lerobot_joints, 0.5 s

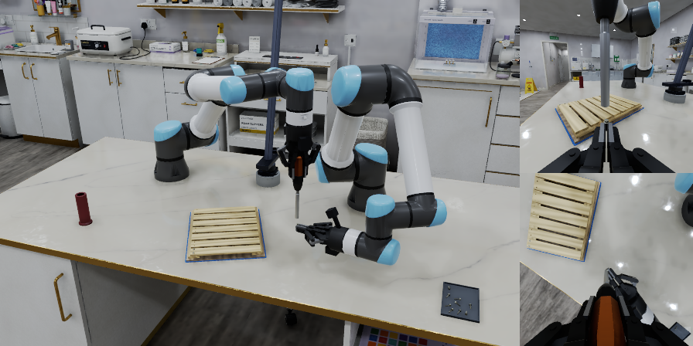R joints 49 47 32 78 90 11, 478 265 294, 0 -1 -100, -62 79 0, 31. L joints -27 32 110 57 43 3, 482 287 98, -25 -97 -5, -97 25 0, 2. Camera 1807 642 905, -85 -32 -41, -34 94 -2
{"right_j1.pos": 49.0, "right_j2.pos": 46.7, "right_j3.pos": 31.5, "right_j4.pos": 77.9, "right_j5.pos": 90.3, "right_j6.pos": 10.8, "right_grip.pos": 36, "left_j1.pos": -27.3, "left_j2.pos": 32.5, "left_j3.pos": 110.2, "left_j4.pos": 57.2, "left_j5.pos": 42.5, "left_j6.pos": 3.5, "left_grip.pos": 2}

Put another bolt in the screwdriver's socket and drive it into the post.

{"right_j1.pos": 49.1, "right_j2.pos": 46.9, "right_j3.pos": 31.4, "right_j4.pos": 78.1, "right_j5.pos": 90.2, "right_j6.pos": 10.8, "right_grip.pos": 25, "left_j1.pos": -27.3, "left_j2.pos": 32.5, "left_j3.pos": 110.2, "left_j4.pos": 57.2, "left_j5.pos": 42.5, "left_j6.pos": 3.5, "left_grip.pos": 0}
